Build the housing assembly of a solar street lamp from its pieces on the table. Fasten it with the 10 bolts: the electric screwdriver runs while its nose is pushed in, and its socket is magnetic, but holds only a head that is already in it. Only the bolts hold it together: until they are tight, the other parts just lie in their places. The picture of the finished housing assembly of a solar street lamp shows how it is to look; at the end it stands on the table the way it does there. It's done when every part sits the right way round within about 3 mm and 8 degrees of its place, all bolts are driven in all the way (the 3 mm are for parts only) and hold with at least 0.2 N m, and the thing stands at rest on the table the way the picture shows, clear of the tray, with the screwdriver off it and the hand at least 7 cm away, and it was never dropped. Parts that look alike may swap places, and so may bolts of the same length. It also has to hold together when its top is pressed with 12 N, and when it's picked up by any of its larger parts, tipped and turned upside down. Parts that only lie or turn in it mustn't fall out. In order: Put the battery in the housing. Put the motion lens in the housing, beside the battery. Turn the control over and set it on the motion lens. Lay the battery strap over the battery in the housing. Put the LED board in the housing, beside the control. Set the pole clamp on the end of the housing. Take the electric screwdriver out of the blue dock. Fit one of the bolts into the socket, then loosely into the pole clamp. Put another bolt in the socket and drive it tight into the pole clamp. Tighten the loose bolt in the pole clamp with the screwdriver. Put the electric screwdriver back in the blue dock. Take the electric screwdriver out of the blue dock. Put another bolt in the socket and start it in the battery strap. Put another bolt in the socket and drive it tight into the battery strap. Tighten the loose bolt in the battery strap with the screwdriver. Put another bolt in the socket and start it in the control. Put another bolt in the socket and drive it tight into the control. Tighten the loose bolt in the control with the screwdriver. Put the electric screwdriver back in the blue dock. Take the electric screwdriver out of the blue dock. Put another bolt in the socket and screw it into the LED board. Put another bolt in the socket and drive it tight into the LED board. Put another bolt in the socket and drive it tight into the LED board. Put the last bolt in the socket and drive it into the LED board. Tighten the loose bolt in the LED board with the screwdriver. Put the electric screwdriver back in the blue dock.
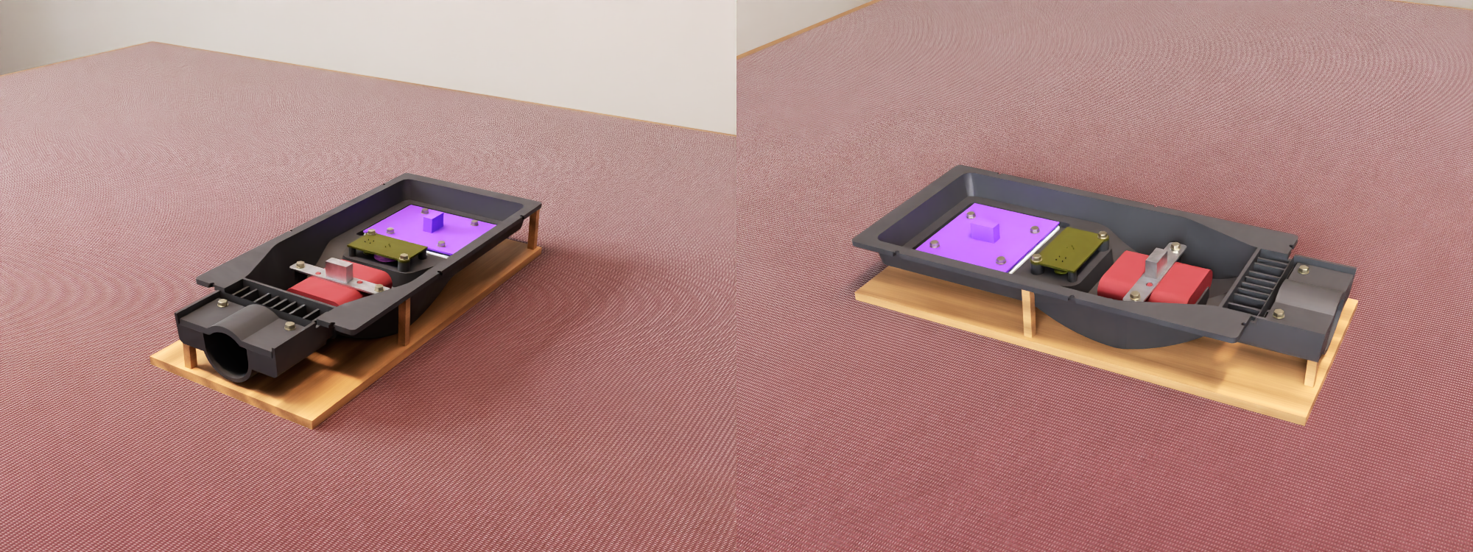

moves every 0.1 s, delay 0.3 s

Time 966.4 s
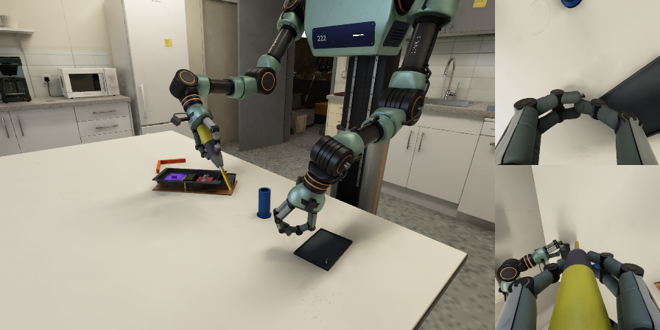C520 R474558437537577448450564559028t500476645i512521646m488521646e512513521 L525602402467594511594533504000t500505629i512496630m488498630e605526444

L490495508512484502500
L490495507512484502500
L490495507511484502500
L491495507512484502500
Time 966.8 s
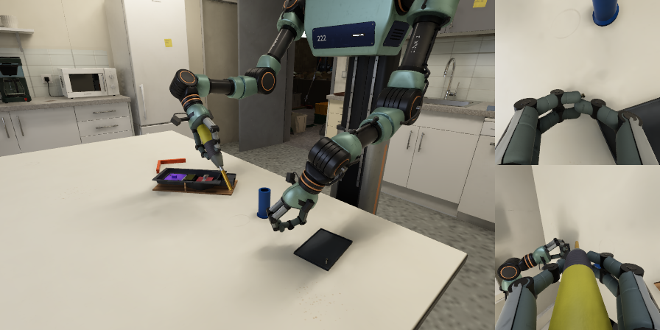C520 R474558437537577448450564559028t500476645i512521646m488521646e512513521 L520601406461590517589533531000t500505629i512496630m488498630e604525443

L491495508512484501500
L491495507513485501500
L490494507513485501500
L491495506513485500500
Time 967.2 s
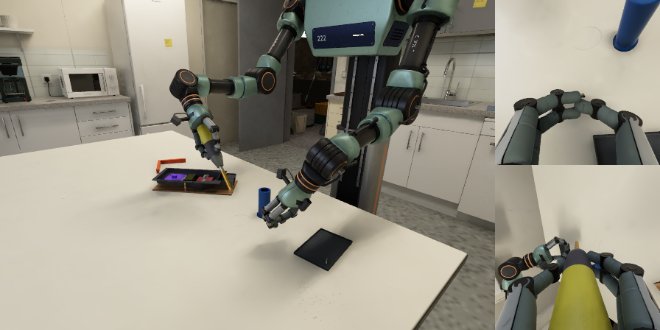C520 R474558437537577448450564559028t500476645i512521646m488521646e512513521 L515599410454585523577526559000t500505629i512496630m488498630e603525443

L491494506513485500500
L491494505513485500500
L491494505513485500500
L490494505514485500500
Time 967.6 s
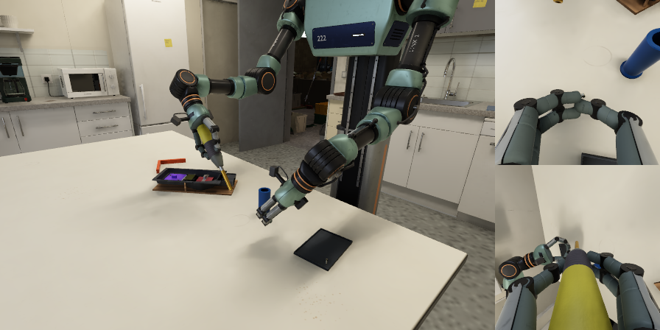C520 R474558437537577448450564559028t500476645i512521646m488521646e512513521 L510597412448581527564515576000t500505629i512496630m488498630e601524443

L490494505514486500500
L491493505514486500500
L491493505514486500500
L491493505515486500500
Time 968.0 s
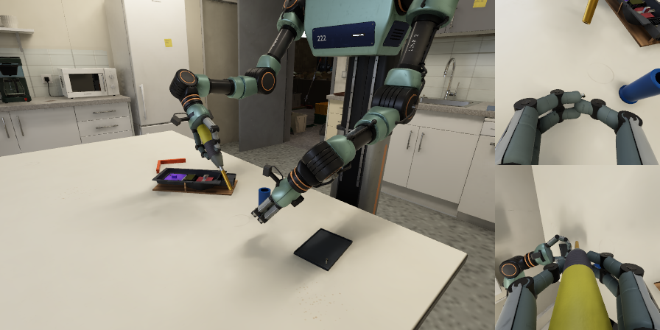C520 R474558437537577448450564559028t500476645i512521646m488521646e512513521 L505594415442575531544496590000t500505629i512496630m488498630e600524442

L492493504515487499500
L493493503515487499500
L492493503514487499500
R502499500 L492495504513488499500
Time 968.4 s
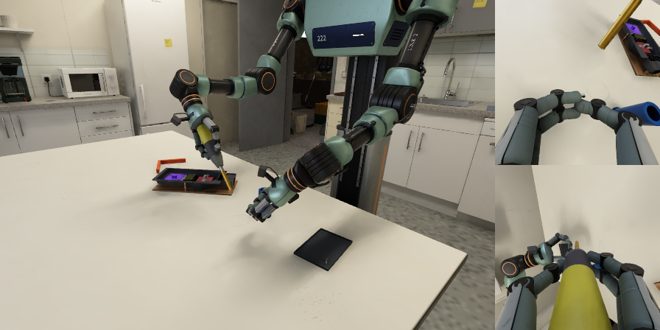C520 R474558437537577448450564559028t500476645i512521646m488521646e512513521 L500591416436569534525477594000t500505629i512496630m488498630e599523442

R506505496 L490500505510492499500
R509511492 L490504506506495500500
R509512492 L490506505
R507509494499500501500 L493506505501499500500
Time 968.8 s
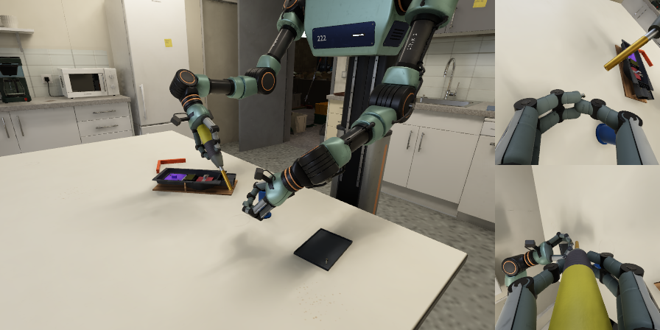C520 R474558437537577448450564559028t500476645i512521646m488521646e512513521 L496589417432563536508457590000t500505629i512496630m488498630e598523442

R504504497
R502500500
hold
hold
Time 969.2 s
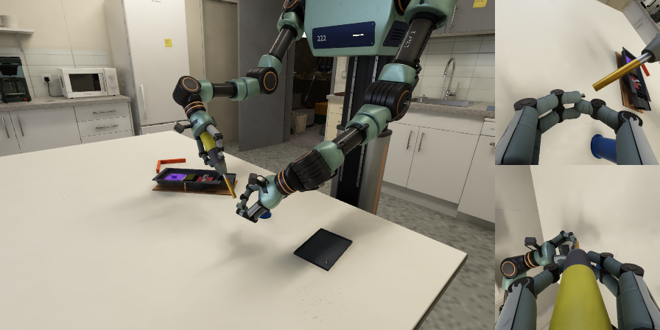C520 R477563434537577448450564559028t500476645i512521646m488521646e514513519 L492591419430562537504452588000t500505629i512496630m488498630e593521440

hold
hold
hold
hold
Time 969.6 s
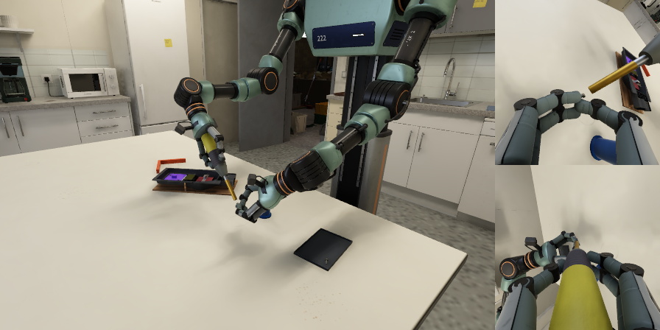C520 R478564434536577447450564558028t500476645i512521646m488521646e514513518 L492591419430562537503452588000t500505629i512496630m488498630e593521440

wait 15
R502498501
R503501500
R504504499
R504504499
R503501499
R502500499
R502499499
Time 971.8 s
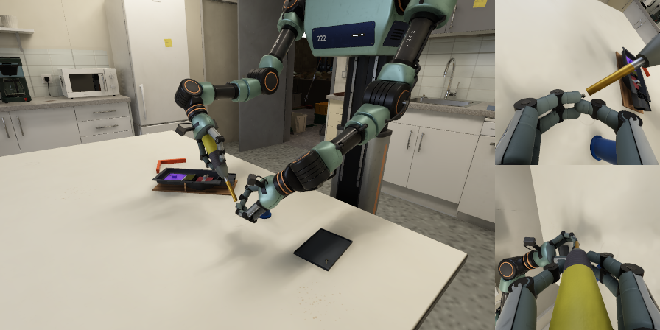C520 R478564433536577447450564558028t500476645i512521646m488521646e515513518 L492591419430562537503452588000t500505629i512496630m488498630e593521440

R502500500t500524491
R501499501
R501499501499498501500
R500498501498496503500
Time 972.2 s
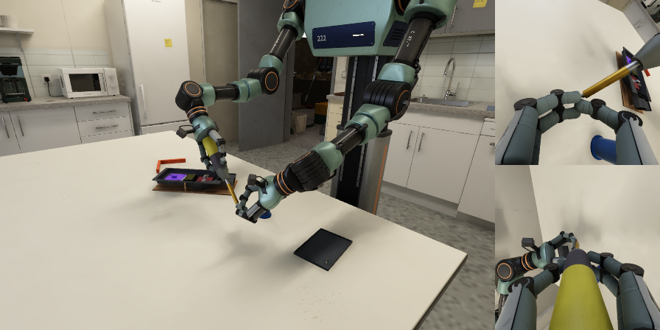C520 R479566432536577447450564558028t500476645i512521646m488521646e515513518 L492592419430562537503452588000t500504629i512496630m488498630e593521440

R501498500497494504500
R502497500496493505500
R503497501495492506500
R503498502495491507500
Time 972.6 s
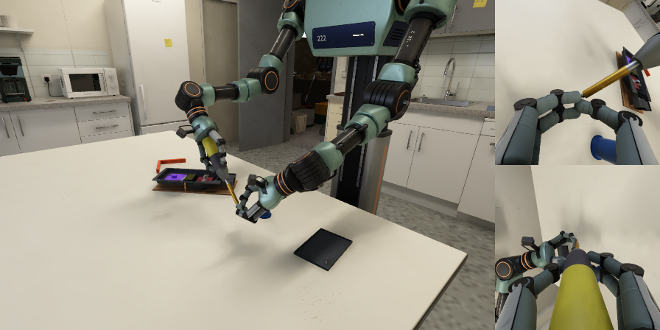C520 R479566432536577447447564556028t500476645i512521646m488521646e514512518 L492592419430562537503452588000t500504629i512496631m488498630e593521440

R502499502494489507500
R501499501493488508500
R500499501492487509500
R500498501492486510500
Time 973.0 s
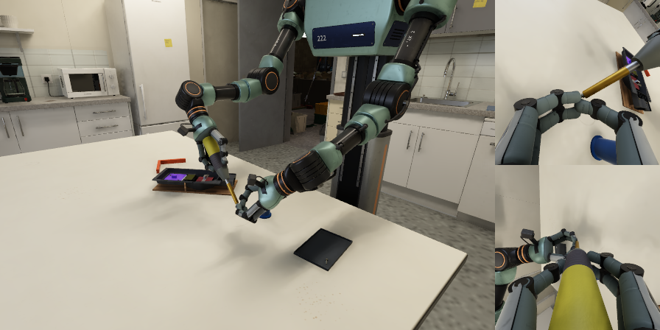C520 R479566432536576446436562546028t500476645i512521646m488521646e515513518 L492591419430562537503452588000t500504629i512496631m488498630e593521440

R500498501492486510500
R500498501493488509500
R501498501
R501497501500501500500
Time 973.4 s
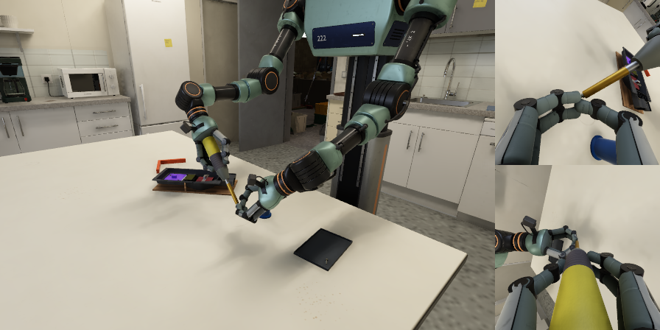C520 R479566433537575445424558529028t500476645i512521646m488521646e515513518 L492591419430562537503452587000t500504629i512496631m488498630e593521440

R501498501505509494500 Lt500495497
R501498500508515489500
R501498500510519487500
R502498501512520486500 Lt500496497
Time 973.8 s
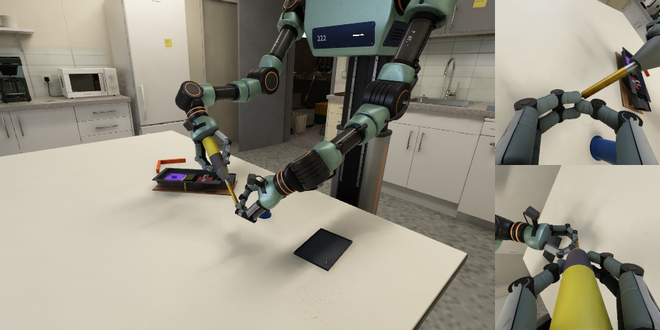C520 R479566432536575445416552516028t500476645i512521646m488521646e515513518 L491591419430562537503452588000t500505629i512497631m488498630e593521441

R503498501512520486500 Lm500502499
R502498500511520487500
R502498500511520487500
R502498500511520486500
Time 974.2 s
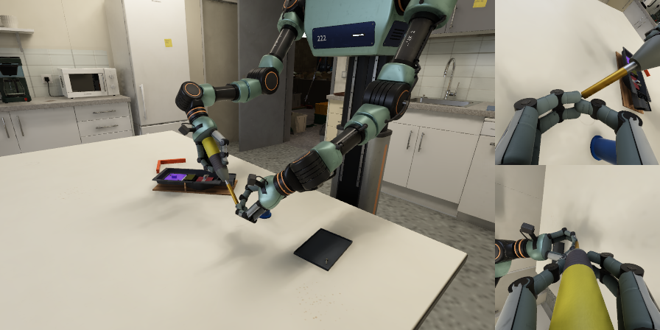C520 R479566432536576446433562542028t500476645i512521646m488521646e515513518 L492591419430562537503452588000t500505629i512496631m488498630e593521440

R502498501511520486500
R502498501511520486500
R502498501511519487500
R501497500510517488500
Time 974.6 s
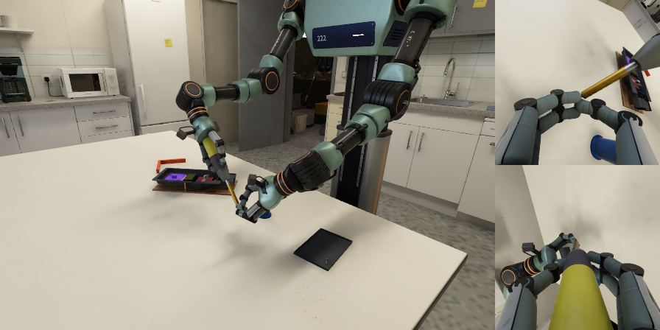C520 R479566432536577448461563567028t500476645i512521646m488521646e515513518 L492592419430562537503452588000t500505629i512496631m488497630e593521440

R501497500507512492500
R501498501503506496500 Lm500503498
R501498501497496503500
R501498501492487509500 L501498501
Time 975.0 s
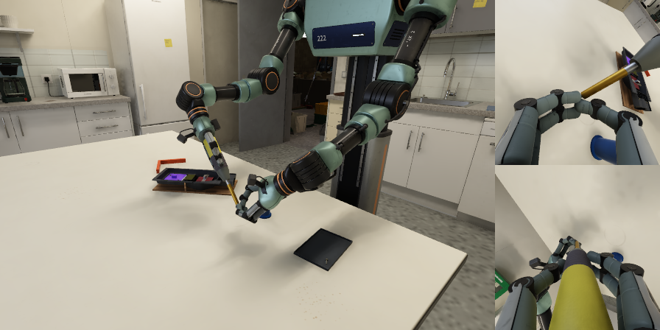C520 R479567433537578450494556582028t500476645i512521646m488521646e515513518 L492591419430562537503452588000t500505629i512496631m488497630e593521440

R501498501489481513500
R501499501488478515500
R501499501488478516500
R501498501488480515500
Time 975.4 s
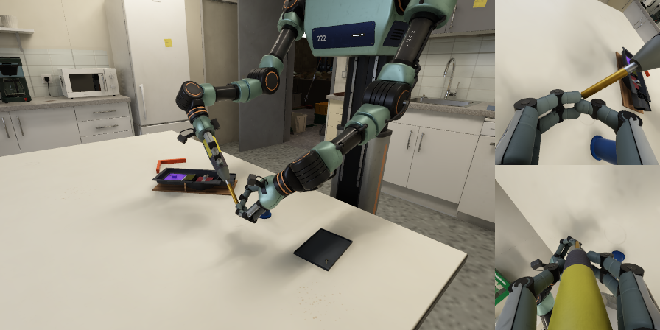C520 R479567433537578450494556582028t500476645i512521646m488521646e515513518 L492591419430562537503452588000t500505629i512496631m488497630e593521440

R501498502492487509500
hold
hold
R501498501500500500500
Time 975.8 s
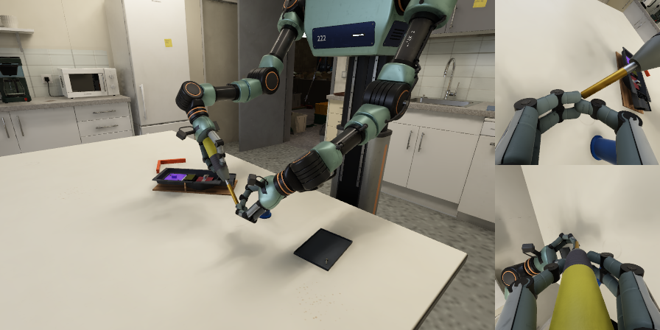C520 R479566432536577448459563565028t500476645i512521646m488521646e515513518 L492591419430562537503452588000t500504629i512496631m488497630e593521440

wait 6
Rt500523491
hold
hold
L501499501i500503498m500502499
Lt500500499i500499499m500498500
Lt500505500i500495500m500494501
Lt500507500i500493500m500493500
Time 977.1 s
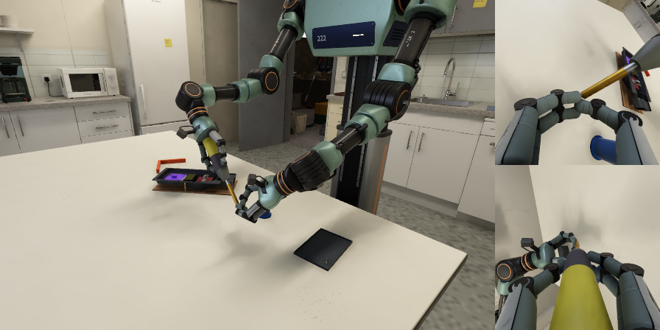C520 R479566432536577447450564559028t500476645i512521646m488521646e515513518 L492591419430562537503452588000t500504629i512497631m488497630e593521440

Lt500507501i500494501
Lt500505501i500496500m500497500
Lt500502500i500499500
hold
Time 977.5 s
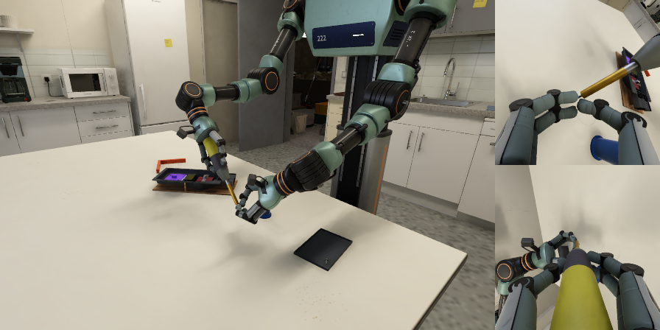C520 R479566432536577447450564559028t500476645i512521646m488521646e515513518 L492591419430562537503452588000t500508629i512493630m488493630e593521440

L501499501t500499500
L501499500
L502500499
L503501499
L503502499
L504503498
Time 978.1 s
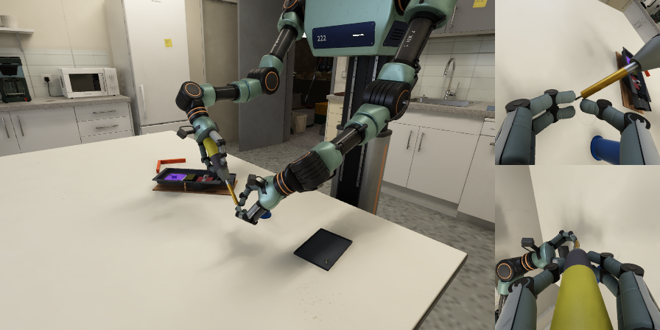C520 R479566432536577447450564559028t500476645i512521646m488521646e515513518 L492592419430562537503452587005t500512629i512489631m488490630e593520440

L504503498
L504503498
L503501498
hold
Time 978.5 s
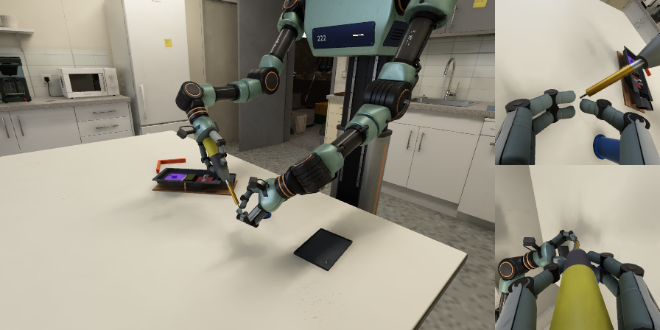C520 R479566432536577447450564559028t500476645i512521646m488521646e515513518 L493593418430562537503452588005t500511629i512489631m488490630e593520439

hold
L501499501
hold
hold
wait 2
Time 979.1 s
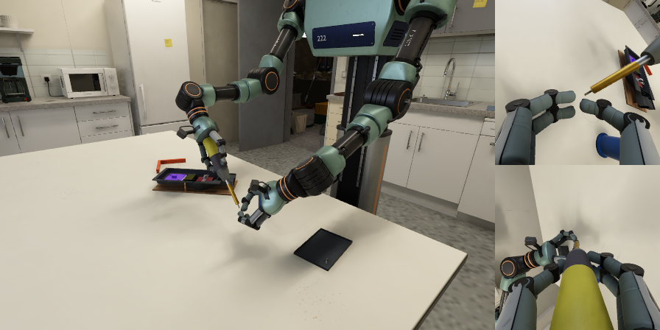C520 R479566432536577447450564559028t500476645i512521646m488521646e515513518 L493594417430562537503452588005t500511629i512489631m488490630e592520438

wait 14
Rm500482493
hold
hold
hold
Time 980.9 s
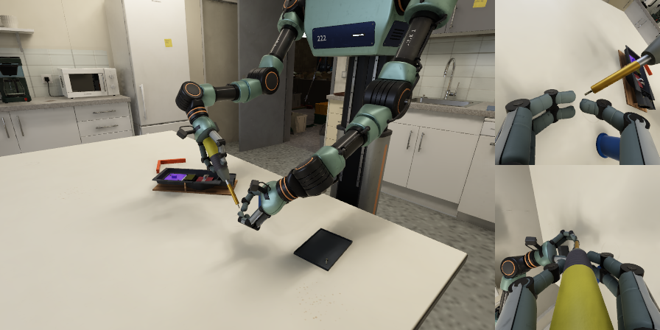C520 R479566432536577447450564559028t500476645i512521646m488521646e515513518 L493594417430562537503452588005t500511629i512489631m488490630e592520438

hold
hold
hold
hold
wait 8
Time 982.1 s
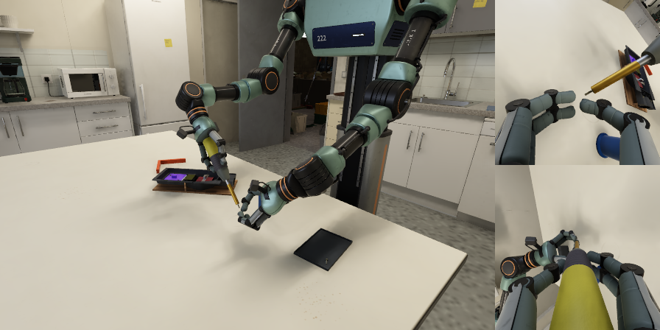C520 R479566432536577447450564559028t500476645i512521646m488521646e515513518 L493594417430562537503452588005t500511629i512489631m488490630e592520438

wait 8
R496497506501499502500 L506494499
R487496515502497505500 L514486495499501500500
R477495527504496508500 L520486494495504499500
R470495535506494511500 L519494497490509498500
R465496540507493512500 L516503499487513497500
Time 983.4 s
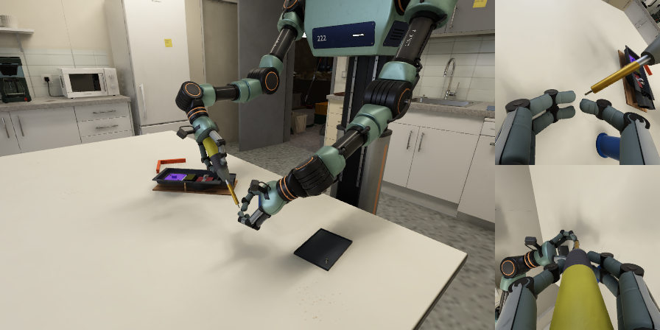C520 R478566433536577448450563559028t500476645i512521646m488521646e515513518 L494594417430562537503452587005t500511629i512489631m488490630e593520438

R463496542507492513500 L514507499486514497500
R463496543508492512500 L514507497486514497500
R464496543508491512500 L515507496486515496500
R465495542508491512500 L516506495486515496500
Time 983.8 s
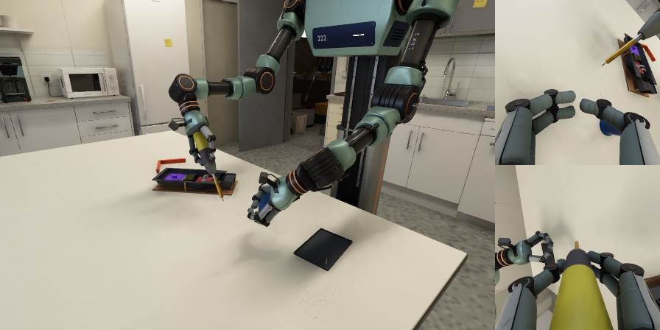C520 R467566446529585456437551558028t500476645i512521646m488521646e510512523 L501592415436567536512462592005t500511629i512489631m488490630e599523440

R467496542508491511500 L516505495486515496500
R466497541509491511500 L517505494487514495500
R465497542509491511500 L518505493487515495500
R464497541509491511500 L518505492487515495500
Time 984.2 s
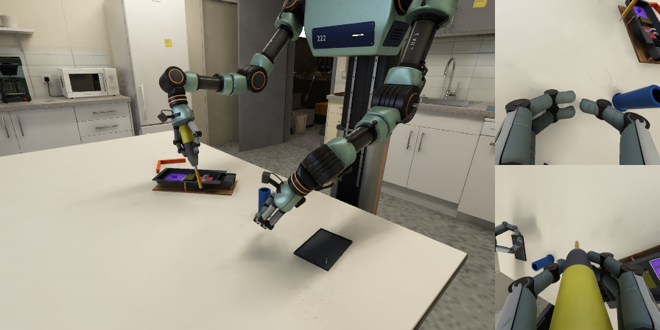C520 R451566464518593469423533555028t500476645i512521646m488521646e504511529 L507596414446577534530480593005t500511629i512489631m488490630e599523440

R465496539509491510500 L518505492487515494500
R465496538510491509500 L519504491488515494500
R464495539510491509500 L520503489488516494500
R470499532508493508500 L520503488489515493500
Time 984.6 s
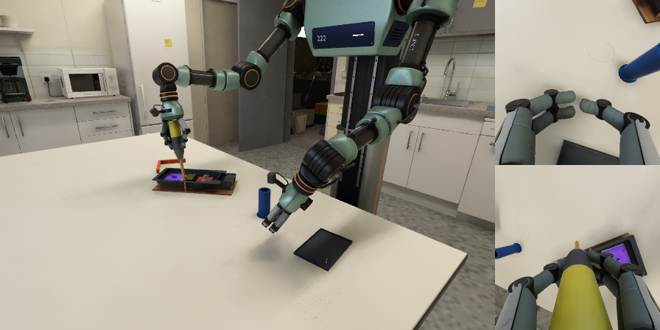C520 R436566481507598483413514547028t500476645i512521646m488521646e498508534 L515599410458586528549495587005t500511629i512489631m488490630e601524441

R480505523506495506500 L519502488488515492500
R490509513504497503500 L519501487488515492500
R497509505 L520500487489516492500
R500506500 L522498486490516491500
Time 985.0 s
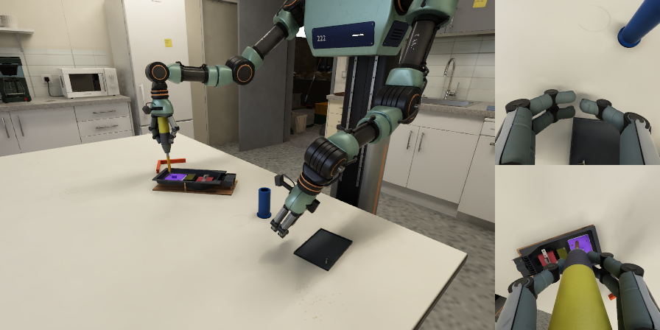C520 R422566497497600496407498537028t500476646i512521646m488521646e492503537 L523602405471593521566504575005t500511629i512489631m488490630e601524441

R502502500500500501500 L522497485490515491500
R502498500 L522496485490515491500
L522496485491515490500
L522494484491515489500
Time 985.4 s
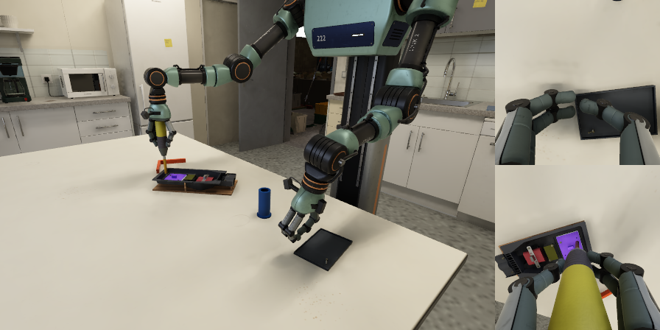C520 R419570501495600499406495534028t500476646i512521646m488521646e491501536 L532603399485598510582506557005t500511629i512489631m488490630e602524441

L522492484491514488500
L520495485492513489500
L517502488494511491500
L512510492496508494500
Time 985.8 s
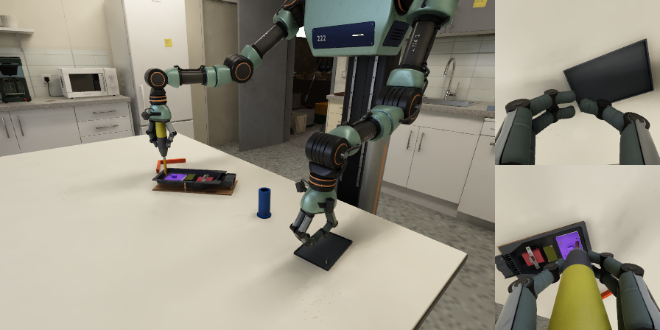C520 R419571501494600499406494534028t500476646i512521646m488521646e491502536 L540602393498600500592502540005t500511629i512489631m488490630e602524442

L507514497
L503512500499501499500
hold
hold
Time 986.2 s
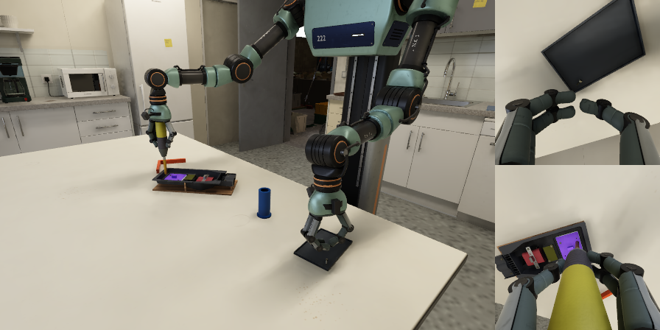C520 R419571501494600499406494534028t500476646i512521646m488521646e491502536 L548602386510599489597492523005t500511629i512489631m488490630e602524442

L501499500
hold
hold
hold
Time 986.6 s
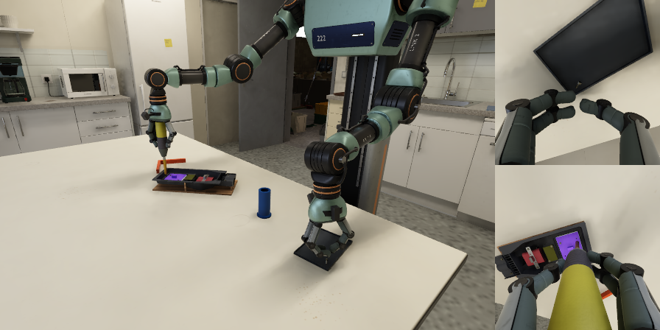C520 R419571501494600499406494534028t500476646i512521646m488521646e491502536 L549606386512598487597491522005t500511629i512489631m488490630e601524441

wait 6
R501498499
R501499497
R501500496
R501501496
R501501497
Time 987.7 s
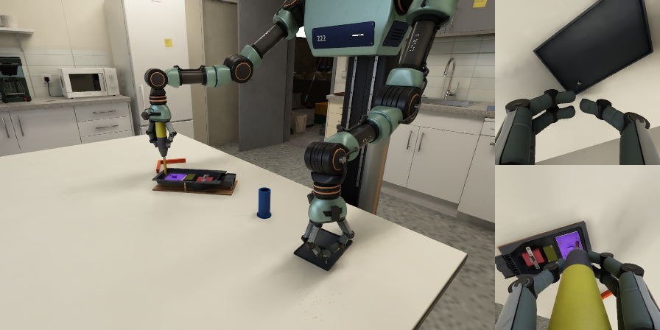C520 R419571500494600499406494534028t500476646i512521646m488521646e491502536 L549606386512598487597491522005t500511629i512489631m488490630e601524441

R502501499
R502501500
R502500500
R502499500
